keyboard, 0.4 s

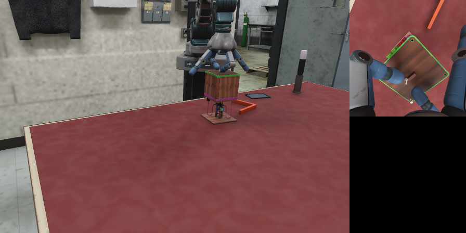R 183 217 1055, 0 100 -1, 38 -1 -93, 26, tips 0 -22 127, 124 0 138, 0 23 127, -124 0 139. Base. Camera 1169, 1 36 93, 100 -2 0

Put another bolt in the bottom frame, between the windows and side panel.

> a1 s2 x1
